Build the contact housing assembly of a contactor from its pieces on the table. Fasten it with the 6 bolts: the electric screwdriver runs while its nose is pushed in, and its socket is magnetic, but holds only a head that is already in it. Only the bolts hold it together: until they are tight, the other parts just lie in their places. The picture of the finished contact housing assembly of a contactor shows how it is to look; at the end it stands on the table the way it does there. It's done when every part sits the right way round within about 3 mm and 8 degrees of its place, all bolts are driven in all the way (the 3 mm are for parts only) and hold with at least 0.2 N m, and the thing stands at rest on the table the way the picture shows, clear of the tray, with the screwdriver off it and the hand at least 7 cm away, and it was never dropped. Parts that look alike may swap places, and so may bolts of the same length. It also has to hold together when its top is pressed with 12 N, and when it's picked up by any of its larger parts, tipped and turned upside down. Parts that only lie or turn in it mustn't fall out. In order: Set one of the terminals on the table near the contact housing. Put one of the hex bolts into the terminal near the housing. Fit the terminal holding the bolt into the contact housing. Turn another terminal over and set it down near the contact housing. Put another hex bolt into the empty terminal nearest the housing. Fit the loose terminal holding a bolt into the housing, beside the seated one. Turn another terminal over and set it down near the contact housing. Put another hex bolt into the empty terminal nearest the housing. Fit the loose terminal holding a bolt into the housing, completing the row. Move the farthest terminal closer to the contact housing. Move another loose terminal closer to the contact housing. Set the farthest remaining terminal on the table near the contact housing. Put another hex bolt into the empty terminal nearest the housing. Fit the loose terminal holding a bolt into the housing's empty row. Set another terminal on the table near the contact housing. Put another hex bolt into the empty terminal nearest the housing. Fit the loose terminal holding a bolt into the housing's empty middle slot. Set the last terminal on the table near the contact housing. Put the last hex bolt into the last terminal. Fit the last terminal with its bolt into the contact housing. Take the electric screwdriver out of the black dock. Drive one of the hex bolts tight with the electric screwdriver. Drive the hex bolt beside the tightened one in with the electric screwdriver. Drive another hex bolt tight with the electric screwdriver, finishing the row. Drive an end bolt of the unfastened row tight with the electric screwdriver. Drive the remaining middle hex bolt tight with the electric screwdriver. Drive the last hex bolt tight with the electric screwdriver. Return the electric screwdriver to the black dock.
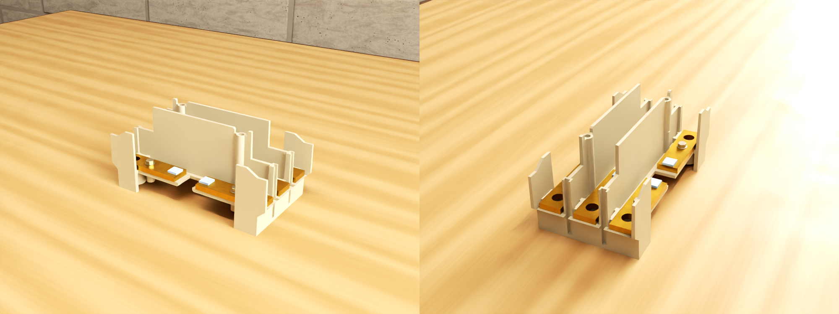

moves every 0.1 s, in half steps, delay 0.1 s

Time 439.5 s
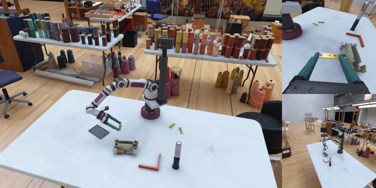C533 R462766543583555493492499400067

R504558503503504496500
R500560500
R498560500
R498556502
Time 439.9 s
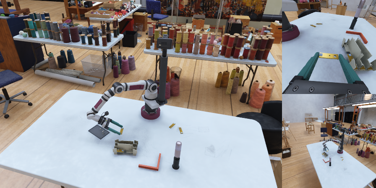C533 R463778544586550491488502401067

R498548502
R498538500
R498526498
R498518498
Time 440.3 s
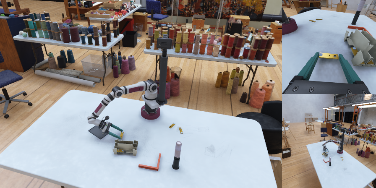C533 R463788544586550491488502401067

R500510500
R500504500
hold
hold
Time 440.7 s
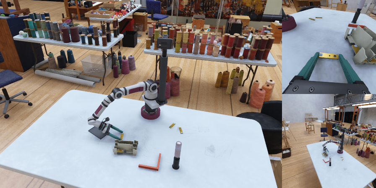C533 R463790544586550491488502401067

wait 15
R500500500500500500514
hold
hold
hold
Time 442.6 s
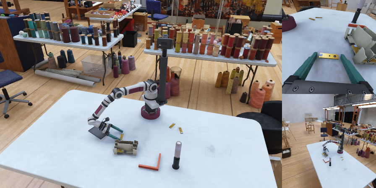C533 R463790544586550491488502401080

hold
R500498500
R500492500
R498480502500496500500
R497468505504492503460
R494464509509482508460
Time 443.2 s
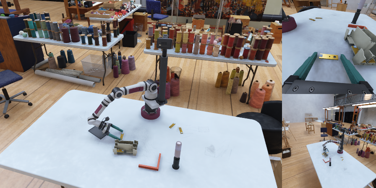C533 R463788544586550491489502401080

R491468512513470515460
R487476514517458518460
R482484517518452520462
R478490518520448522500
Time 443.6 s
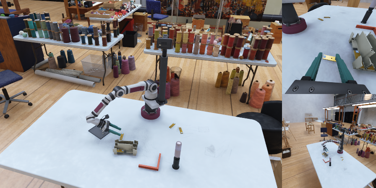C533 R460782547579559516511512401031

R478492518518446522500
R478492516518444520500
R477492514517444518500
R473492513515442515500
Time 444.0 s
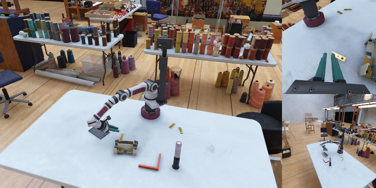C533 R456780551560565546540526412015

R470492514516438513500
R471492512516436511500
R471490510514436509500
R467490510513434507500
